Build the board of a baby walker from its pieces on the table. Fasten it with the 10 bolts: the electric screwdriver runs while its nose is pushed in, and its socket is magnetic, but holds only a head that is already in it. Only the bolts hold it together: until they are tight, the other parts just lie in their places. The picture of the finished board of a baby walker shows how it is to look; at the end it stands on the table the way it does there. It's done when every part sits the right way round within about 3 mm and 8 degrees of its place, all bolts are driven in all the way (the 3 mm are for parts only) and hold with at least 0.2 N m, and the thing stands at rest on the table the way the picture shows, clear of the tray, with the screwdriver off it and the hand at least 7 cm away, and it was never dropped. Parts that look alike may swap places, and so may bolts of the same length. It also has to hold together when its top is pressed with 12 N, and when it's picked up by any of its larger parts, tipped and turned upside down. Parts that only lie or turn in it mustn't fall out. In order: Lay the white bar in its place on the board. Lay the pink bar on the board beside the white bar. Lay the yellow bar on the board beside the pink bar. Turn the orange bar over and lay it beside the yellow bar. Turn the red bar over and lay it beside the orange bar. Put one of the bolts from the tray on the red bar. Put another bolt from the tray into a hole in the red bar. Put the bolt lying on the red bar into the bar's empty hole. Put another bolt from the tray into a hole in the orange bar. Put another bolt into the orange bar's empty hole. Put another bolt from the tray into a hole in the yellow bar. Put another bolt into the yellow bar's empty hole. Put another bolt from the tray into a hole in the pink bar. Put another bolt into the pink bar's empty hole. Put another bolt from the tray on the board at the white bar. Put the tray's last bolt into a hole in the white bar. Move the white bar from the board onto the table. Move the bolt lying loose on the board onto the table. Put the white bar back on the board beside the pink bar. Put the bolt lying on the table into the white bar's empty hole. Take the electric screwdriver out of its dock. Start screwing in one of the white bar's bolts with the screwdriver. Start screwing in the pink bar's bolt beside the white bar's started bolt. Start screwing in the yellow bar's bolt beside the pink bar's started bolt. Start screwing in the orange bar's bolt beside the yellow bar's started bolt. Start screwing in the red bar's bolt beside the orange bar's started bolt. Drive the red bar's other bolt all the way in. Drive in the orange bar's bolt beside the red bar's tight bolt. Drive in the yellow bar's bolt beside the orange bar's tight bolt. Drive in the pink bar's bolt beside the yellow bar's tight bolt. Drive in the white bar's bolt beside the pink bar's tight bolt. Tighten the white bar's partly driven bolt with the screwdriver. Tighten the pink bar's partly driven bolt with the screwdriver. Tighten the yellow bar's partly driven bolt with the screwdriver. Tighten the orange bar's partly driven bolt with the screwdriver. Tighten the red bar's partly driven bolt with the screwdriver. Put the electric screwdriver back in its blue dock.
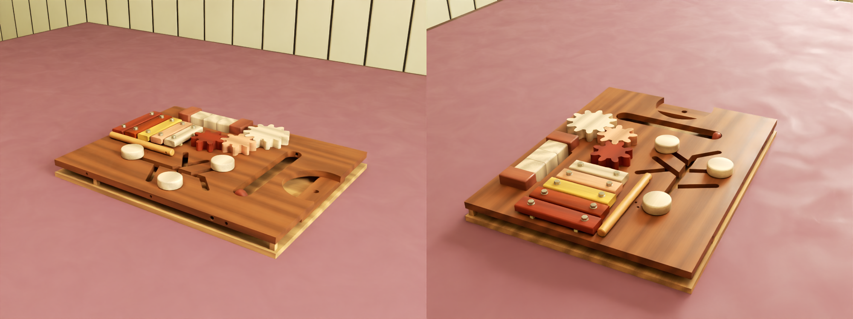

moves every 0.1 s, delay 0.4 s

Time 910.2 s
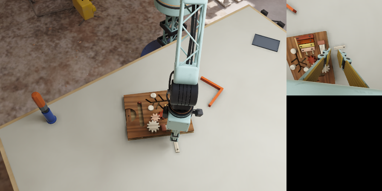C556 R533757376500600502480502402030e540586453

R498499515502519501500
R498499515503518501500
R498500515503518502500
R497500515503519502500
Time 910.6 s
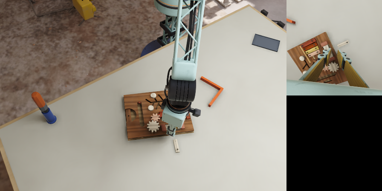C556 R532756382500600505455505411030e539583454

R498500516502519502500
R497500515502518502500
R498500515503518502500
R498500515503518502500
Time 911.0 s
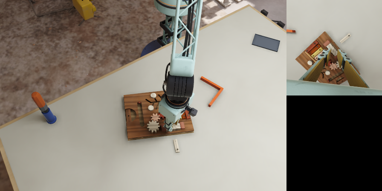C556 R531756388501600508433506426030e538580455

R498500515503519502500
R498500516502519502500
R498500515502518502500
R498500516503518502500
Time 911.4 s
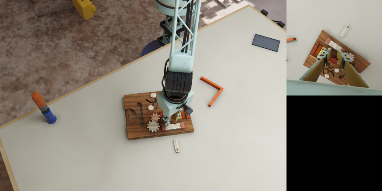C556 R530755394500600510415506447030e537577456

R498499515503518502500
R498500515503517502500
R498500515502516502500
R498500516502514502500
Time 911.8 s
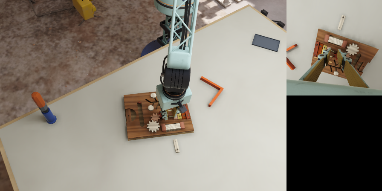C556 R529756400501599512405504469030e536575457

R498500517502511502500
R498501514502507502500
R498503510501504501500
R499504505
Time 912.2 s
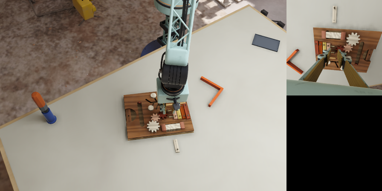C556 R528756407502599515400502497030e534573458

R499502502
hold
hold
hold
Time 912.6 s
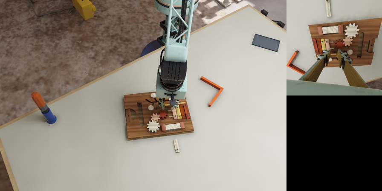C556 R527756412501599516400500509030e534571459

hold
hold
hold
hold
hold
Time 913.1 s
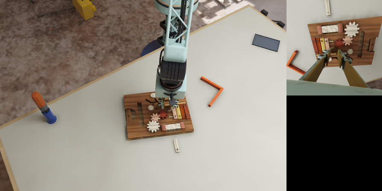C556 R527757413501599516400500509030e534572459

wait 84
R500500500500500500479
hold
hold
hold
hold
hold
R500501500501501500500
R500502499504504499500
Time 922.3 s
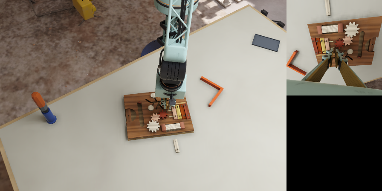C556 R527757413501599516400500509008e534572459

R500503499506507499500
R500505499508509499500
R500505499508510498500
R500505498508511498500
R499505499506508498500
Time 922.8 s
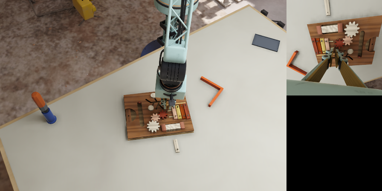C556 R527757413502599517401500510008e533573458

R500503499504504499500
R500503499
R500502499500501500500
hold
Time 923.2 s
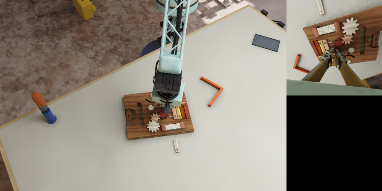C556 R527759412506596527403500523008e531582455

R499501500
hold
hold
hold
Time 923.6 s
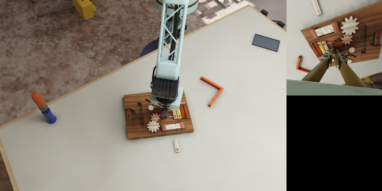C556 R527760412509594532404500529008e530585454

hold
hold
hold
hold
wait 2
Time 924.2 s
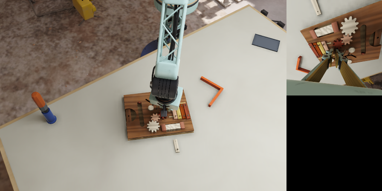C556 R526760412509595531404500529008e529585454

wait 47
R501501500501500501500
R501502500
hold
R500502500
R500503500
R501504500
R500503500
R500502500
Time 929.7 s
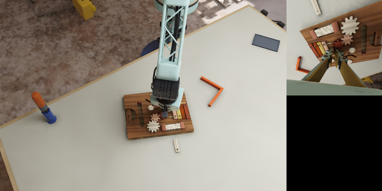C556 R527761412509594532404499529008e530586454

R500502500
hold
R500501500
hold
